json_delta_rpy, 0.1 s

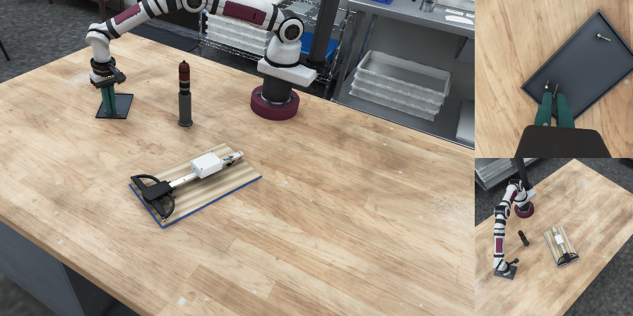R 366 -418 783, -1 -5 -100, -96 29 0, 6. Camera 1030 378 1448, -68 -33 -66, -50 86 8

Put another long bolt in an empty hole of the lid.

{"arm": {"position": {"x": 3.2, "y": 12.6, "z": 7.9}, "rotation": {"roll": 2.5, "pitch": -1.2, "yaw": 0.7}, "grip": 0.04}}
